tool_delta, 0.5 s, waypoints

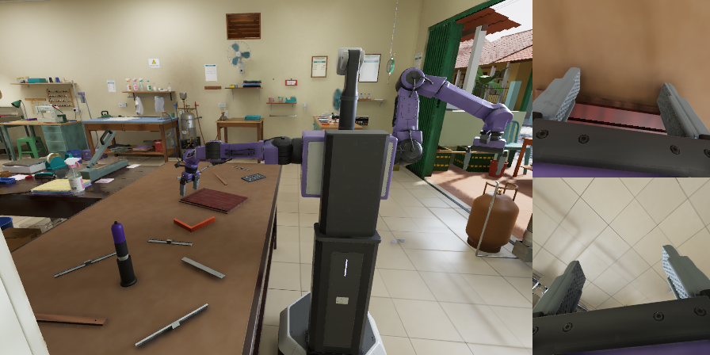R 874 312 1005, 0 100 0, -77 0 64, 94. L -449 553 1385, -22 97 11, 46 0 89, 94. Base. Camera 581, 0 33 95, 100 0 0

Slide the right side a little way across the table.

R500500500 L498501508 B500500500
